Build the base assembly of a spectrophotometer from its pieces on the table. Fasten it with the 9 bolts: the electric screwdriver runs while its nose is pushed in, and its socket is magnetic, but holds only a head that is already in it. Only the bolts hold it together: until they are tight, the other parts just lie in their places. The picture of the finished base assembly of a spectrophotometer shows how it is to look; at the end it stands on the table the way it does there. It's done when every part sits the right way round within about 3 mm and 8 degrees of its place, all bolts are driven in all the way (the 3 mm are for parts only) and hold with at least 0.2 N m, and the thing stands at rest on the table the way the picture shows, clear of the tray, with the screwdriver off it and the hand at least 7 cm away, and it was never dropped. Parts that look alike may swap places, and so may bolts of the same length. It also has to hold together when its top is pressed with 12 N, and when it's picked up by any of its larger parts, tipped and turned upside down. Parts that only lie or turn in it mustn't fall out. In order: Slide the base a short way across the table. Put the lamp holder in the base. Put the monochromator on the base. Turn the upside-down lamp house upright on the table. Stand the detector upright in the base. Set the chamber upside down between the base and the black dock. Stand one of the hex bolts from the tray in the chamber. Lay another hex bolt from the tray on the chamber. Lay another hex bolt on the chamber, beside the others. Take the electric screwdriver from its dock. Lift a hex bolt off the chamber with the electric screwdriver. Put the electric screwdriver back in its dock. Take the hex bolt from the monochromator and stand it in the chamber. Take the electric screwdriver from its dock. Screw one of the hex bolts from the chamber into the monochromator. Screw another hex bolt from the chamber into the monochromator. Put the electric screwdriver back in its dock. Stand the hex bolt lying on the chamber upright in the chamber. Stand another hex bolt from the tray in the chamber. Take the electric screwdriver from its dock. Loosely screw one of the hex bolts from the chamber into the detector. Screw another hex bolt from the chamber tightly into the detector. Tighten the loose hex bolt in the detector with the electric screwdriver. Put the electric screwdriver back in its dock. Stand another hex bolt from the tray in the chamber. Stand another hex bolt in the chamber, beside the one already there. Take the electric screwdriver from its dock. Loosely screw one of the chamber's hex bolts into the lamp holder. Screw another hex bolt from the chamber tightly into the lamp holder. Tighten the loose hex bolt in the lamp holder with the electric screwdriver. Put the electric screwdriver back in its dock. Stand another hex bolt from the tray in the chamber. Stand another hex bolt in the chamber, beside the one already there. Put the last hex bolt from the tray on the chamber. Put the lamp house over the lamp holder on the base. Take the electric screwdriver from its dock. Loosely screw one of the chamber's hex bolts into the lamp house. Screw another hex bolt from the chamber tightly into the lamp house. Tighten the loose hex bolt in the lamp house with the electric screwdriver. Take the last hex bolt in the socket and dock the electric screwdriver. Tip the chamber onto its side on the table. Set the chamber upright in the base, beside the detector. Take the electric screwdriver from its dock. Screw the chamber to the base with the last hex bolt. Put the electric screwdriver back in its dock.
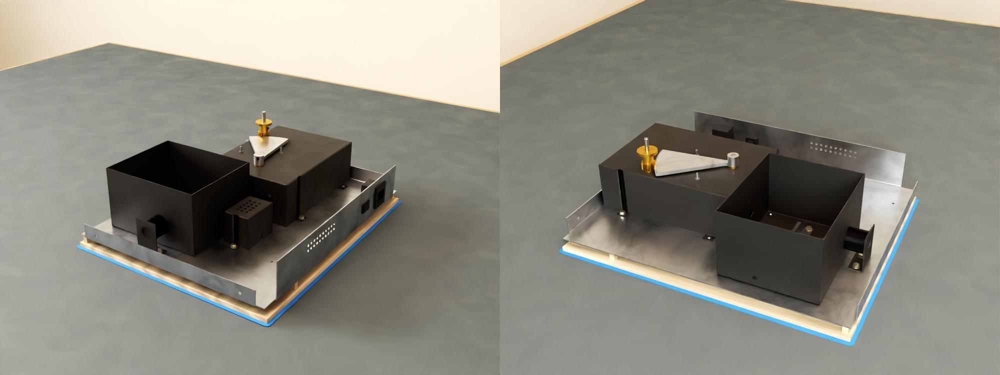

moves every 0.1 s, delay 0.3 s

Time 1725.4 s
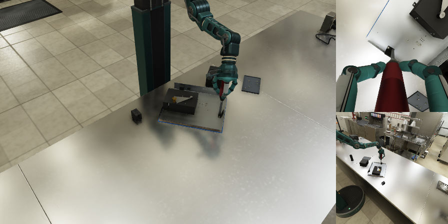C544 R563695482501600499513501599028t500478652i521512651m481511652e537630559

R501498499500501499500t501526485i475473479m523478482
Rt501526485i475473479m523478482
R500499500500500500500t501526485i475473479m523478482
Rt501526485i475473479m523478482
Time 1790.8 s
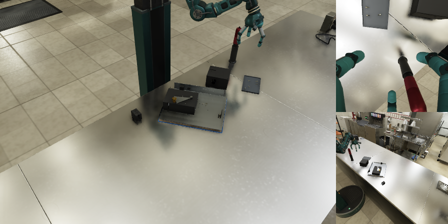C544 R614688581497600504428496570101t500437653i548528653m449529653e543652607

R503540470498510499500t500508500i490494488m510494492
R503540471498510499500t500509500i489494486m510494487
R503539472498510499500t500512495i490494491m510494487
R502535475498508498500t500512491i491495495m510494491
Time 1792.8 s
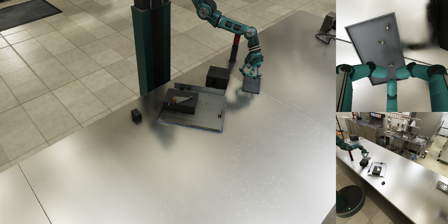C544 R616724554500600500454500589011t500483635i511506634m489506635e552645597

hold
R500502500500499500500t500501500i499500500m501500500
R500507500500496500500t500503498i497498498m503498498
R500512500500494500500
R500515500500492500500i497498498m503498498
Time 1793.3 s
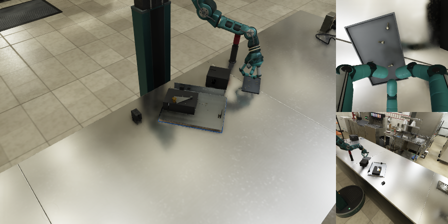C544 R616724554500600500454500589016t500483636i514508636m486508636e552645597

R500515499500493499500t500501500
R500512499500496499500m501499500
R499508500t500501500
R500506500t500499501i502501502m498501502
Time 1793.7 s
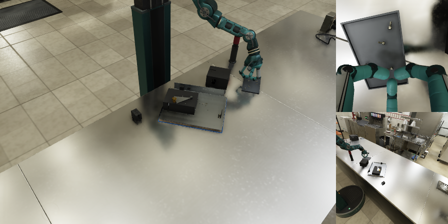C544 R616730554500600500445500584009t500486635i511506634m489506634e554644595

R500504500m498501502
R500502500
Rt500500501
hold
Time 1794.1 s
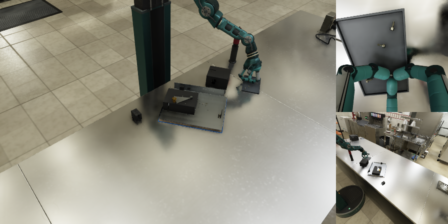C544 R616733554500600500444500583009t500486635i511506635m489506635e555642594

Rt500505501i497498501m503498501
Rt500502499i498499499m502499499
Rt500502498i496498498m504498498
Rt500502498i496498497m504498497
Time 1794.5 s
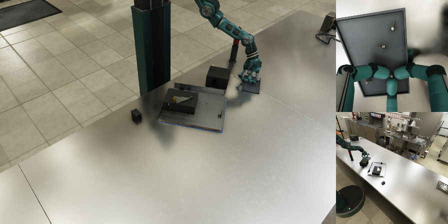C544 R616733554500600500444500583010t500487637i512507636m488507636e555642594

hold
Rt500502500i498499499m502499499
hold
hold
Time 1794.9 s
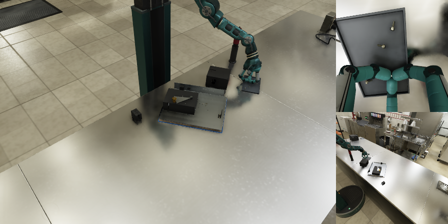C544 R616733554500600500444500583002t500489635i508505634m492505634e555642594

hold
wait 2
R501500499
R501501498
R501501498
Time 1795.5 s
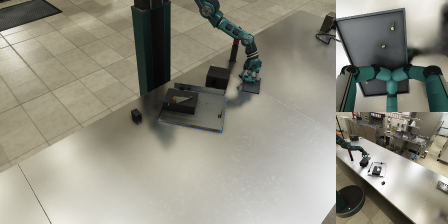C544 R616733554500600500444500583002t500490635i508505634m492505634e555642594

R501501498
R501502499i499500500m500500501
Rt500499500i501500500m499501501
Rt500498500i501501500m498501501
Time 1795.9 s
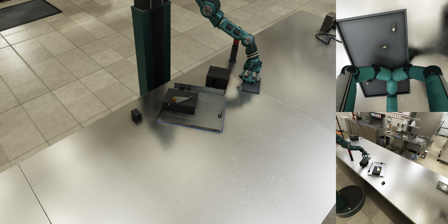C544 R617733553500600500444500583002t500490635i508505634m492505634e557641593

Rt500497500i502501500m497502501
hold
Ri501501500
R499501500
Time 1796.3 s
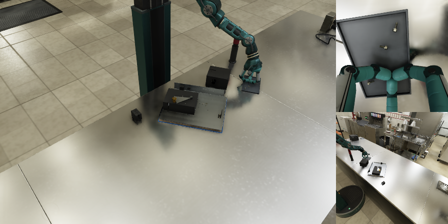C544 R617734553500600500444500583004t500488635i509505635m492505633e557641593

hold
Rt500500501i502501502m500500502
Rt500501500i500500501m501500500
Rt500504498i497498498m504497497
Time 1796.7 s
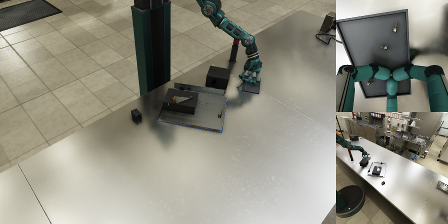C544 R617734553500600500444500583007t500487635i509505634m489506635e557641593

Rt500507496i491495494m509495493
Rt500509494i489493491m511493491
Rt500508495i491495494m510494493
hold
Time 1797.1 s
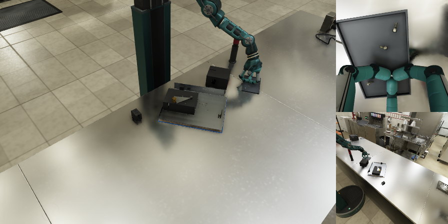C544 R617734553500600500444500583002t500490634i507504633m491505634e557641593

Rm510494492
hold
hold
hold
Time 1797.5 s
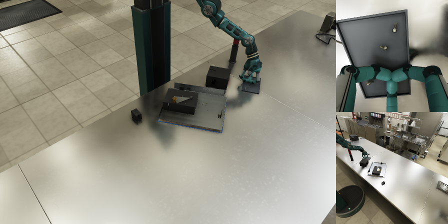C544 R617734553500600500444500583001t500490634i507504633m492505634e557641593

hold
hold
hold
Rm510494491
hold
Ri491495495
Rm510493491
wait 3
Rm511493490
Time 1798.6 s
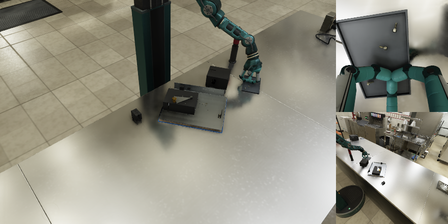C544 R617734553500600500444500583001t500490635i507504634m492505635e557641593

Rm511493490
Rm511493490
Rm511493490
Rm511493490
Rm511493490
Rm511493490
Rm511493490
Rm511493490
Ri492495495m511493490
Rm511493490
Rm511493490
Rm511493490
Rm511493490
Rm511493490
Rm511493490
Rm511493490
Rm511492490
Rm511492490
Rm511492489
Rm511492489
Rm511492489
Rm511492489
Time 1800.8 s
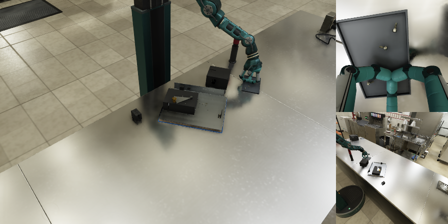C544 R617734553500600500444500583001t500490635i507504634m492505635e557641593

Rm511492489
Rm511492489
Rm511492489
Rm511492489
Rm511492489
Rm511492489
Rm511492489
Rm511492489
Rm511492489
Rm511492489
Ri493496496m511492489
Rm511492489
Rm511492489
Rm511492489
Rm511492489
Rm511492488
Rm511492488
Rm511491488
Rm511491488
Rm511491488
Rm511491488
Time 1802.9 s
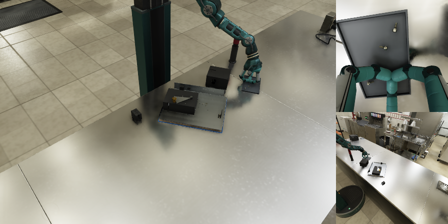C544 R617734553500600500444500583001t500490635i507504634m492505635e557641593

Rm511491488
Rm511491488
Rm511491488
Rm511491488
Rm511491488
Rm511491488
Rm511491488
Rm511491488
Rm511491488
Rm511491488
Rm511491488
Rm511491488
Rm511491488
Rm511491488
Rm511491488
Rm511491488
Ri493496497m511491487
Rm511491487
R500500500m511491487
R500496499m511491487
R499491499i493496496m511491487
R498481500500501501500m511490487
R492474501500502502500m511490487
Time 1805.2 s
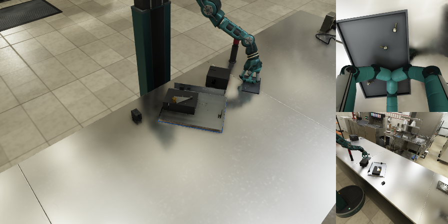C544 R617734553500600500444500583001t500490635i507504634m492505635e556641593

R479471502500504503500m511490487
R465472502501507506500m511490487
R457474503501509507500m511490487
R454476503501510507500m511490487
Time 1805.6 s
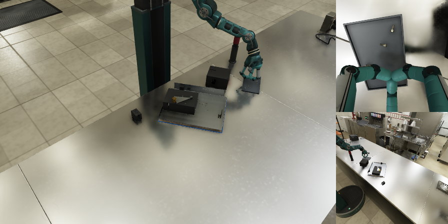C544 R614725553499600500446499584001t500490635i507504634m492504635e547648598

R451481503501510507500m511490487
R451486503501511507500m511490487
R449493504501511507500m511490487
R449498504501510506500m511490487
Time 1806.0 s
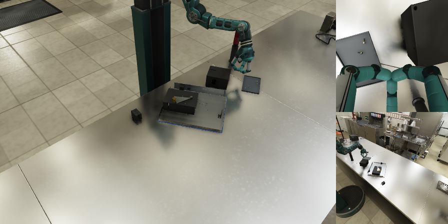C544 R596714555490600502457494590001t500490635i507504634m492504635e535655603

R450502504500510506500m511490487
R454504504500509506500m511490487
R463505504500507505500m511490487
R474504503500505504500m511490487
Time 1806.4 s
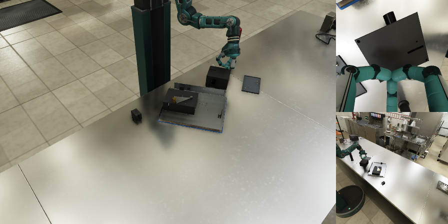C544 R574711558483598505472490595001t500490635i507504634m492504634e522659608

R487502501i494496497m511490487
R496501500m511490487
Rm511490487
Rm511490487
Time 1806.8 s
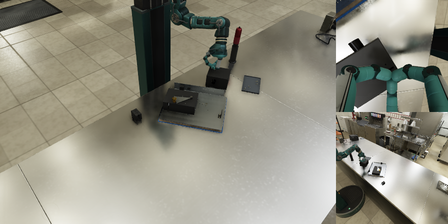C544 R560713560478597508482488598001t500490635i507504634m492504634e516660612

Rm511490487
Rm511490487
Rm511490487
Rm511490487
Ri494496497m511490487
R499502501i494496497m511490487
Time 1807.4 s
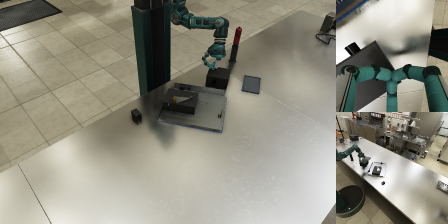C544 R559713560477597507482488598001t500490635i507504634m492504634e516660612

R499505501i494496497m511490487
R499506501i494496497m511490487
R500506500i494496497m511490487
R500506500i494496497m511490487
R500505500i494496497m511490487
R500503500i494496497m511490487
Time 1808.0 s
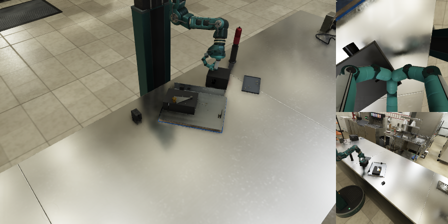C544 R559715560477597507482488598001t500490635i507504634m492504634e516660612

Ri494496497m511490487
Ri494496497m511490487
Ri494496497m511490487
Ri494496497m511490486
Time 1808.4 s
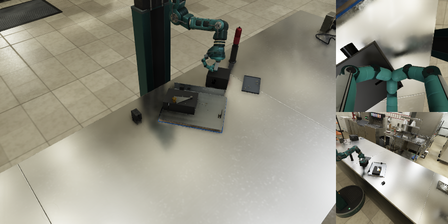C544 R559716560477597507482488598001t500490635i507504634m492504634e516660612

Ri494496497m511490487
Ri494496497m511490486
Rt500504498i497498499m506494494
Rt500501500i499500500m501500500
Rt500499500i501500500m499500500
Rt500498500i502501500m498501500
Rt500497500i502501500m497501500
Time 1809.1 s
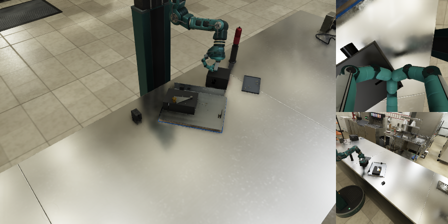C544 R559716560477597507482489598001t500490635i507504634m492505635e516660612

Rt500496500i503502500m497502500
Rt500496501m497502501
Rt500496501m497502501
hold
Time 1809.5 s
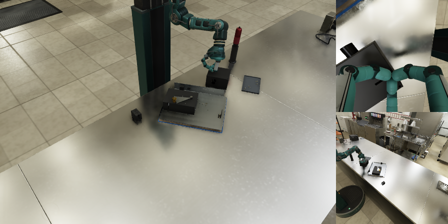C544 R559716560477597507482488598005t500488634i509505634m491505634e516660612

hold
Rm498501501
Rt500498502
R500499500
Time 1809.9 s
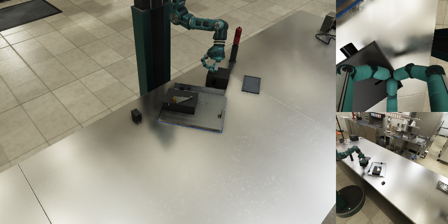C544 R559716560477597507482488598009t500486634i510506634m489506634e516660612

R500494500
R502488499
R505481498t500501500i501501501
R506482498t500501500i502501502m500500501
Ri502501502
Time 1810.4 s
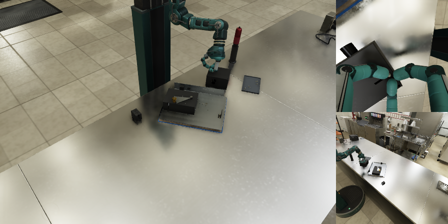C544 R559715560477597507482488598011t500484636i510506634m488507635e516660612

R501498500i502501501
Rm500500501
hold
Ri501500501
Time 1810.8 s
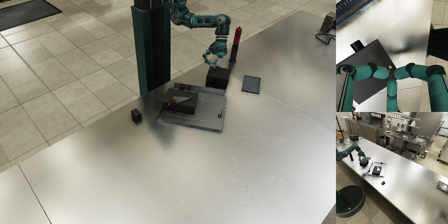C544 R561709560477597507482488598012t500485636i512507636m487507636e518660611

Rt500500501
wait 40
R501499500501503499500
R503499500501508497500
R505498499502514494500
R508497499503521491500
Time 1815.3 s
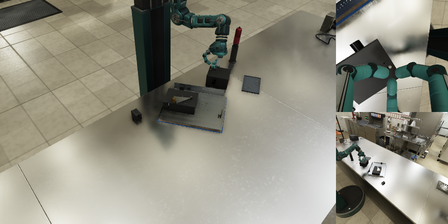C544 R561709560478597508484488598013t500485637i513508637m487507637e518660611

R510497499503527488500
R511497500504530488500
R511497500504531488500
R512497500504531487500
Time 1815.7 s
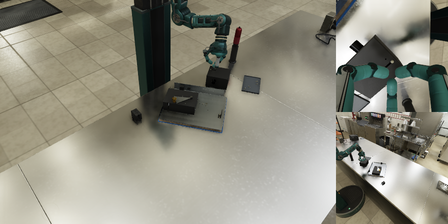C544 R565708559494599516511485598013t500485637i513508637m487507637e519659609

R513496500504531487500m499500500
R513496501504531488500
R513497500504531489500
R513497500505531489500
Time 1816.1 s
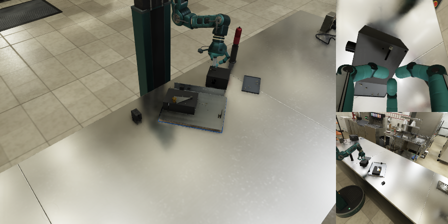C544 R571707559521596517550474583013t500485637i513508637m487507637e519659608

R513497501505531488500
R513497501504532489500
R513497501505532490500
R514496501505532489500
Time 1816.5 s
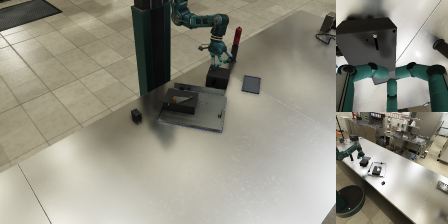C544 R577705559544590508576459550014t500485637i513508637m487508637e518659608

R515496500505532490500
R515496500506532490500
R515496500507532490500t500499500i501500500
R515496500507532491500
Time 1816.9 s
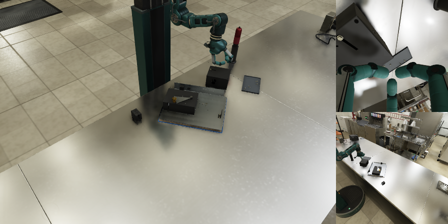C544 R583703559556582489583444508014t500485637i513508637m487508637e517660610

R516496500507532492500
R516496500507532492500
R516495500508532492500
R516495499508532492500
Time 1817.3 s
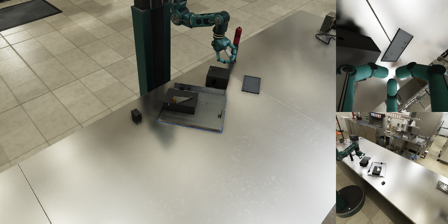C544 R590701558557576468568435465015t500484637i514508637m487508637e518659610

R516495499508532492500
R517495499509532493500
R517495499510532493500
R517495498510532493500
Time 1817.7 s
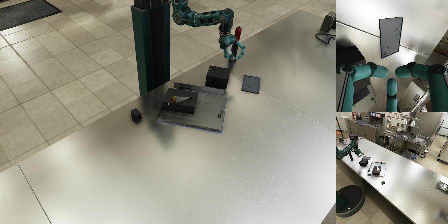C544 R597699558546574451535435433015t500484637i514508637m487508637e522659609

R517495498510531493500
R517495499511531493500
R517495499512531494500
R517494498512531494500
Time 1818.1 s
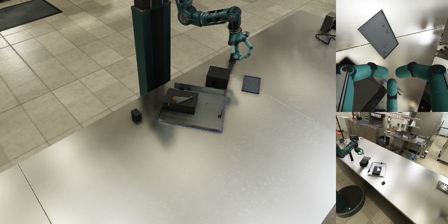C544 R604697556529578444492444417015t500484637i514508637m487508637e530657606

R517493497512531494500
R516494497512531494500
R516494497512531494500
R516494497513531494500
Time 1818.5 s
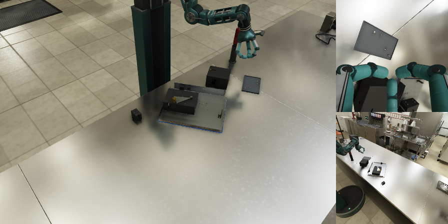C544 R611695556511586449449461423015t500484637i514508637m487508637e539653602

R516494496513531494500
R516494496513531494500
R516494496513530494500
R515494496514530494500
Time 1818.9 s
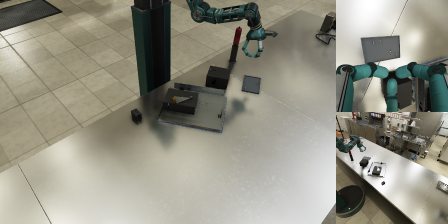C544 R617693554498593464416479450015t500484637i514508637m487508637e547648597

R515494496514529494500
R514495497513528494500
R512496497511525495500
R509496498508519496500
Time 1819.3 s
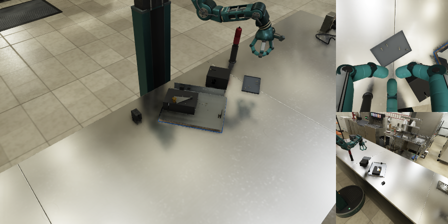C544 R624691553495599486401494489015t500484637i514508637m487508637e553643592

R506497499505512497500
R503499500
R501500500501501499500
hold
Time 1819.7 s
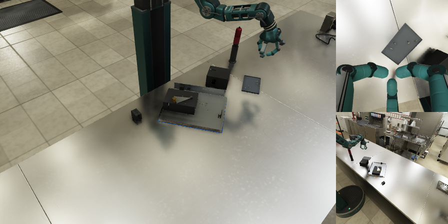C544 R628689553499600500402499518015t500484637i514508637m487508637e555641590

hold
hold
R499503500e500505500
R500509500e500510500
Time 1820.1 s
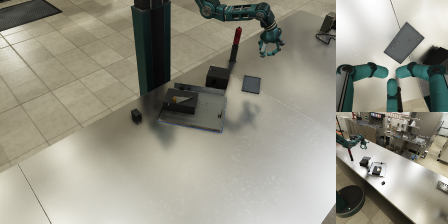C544 R629689552500600501402500519015t500484637i514508637m487508637e555640589

R500516500e500516500
R500521500e500522500
R500526500e500528500
R500530500e501532500
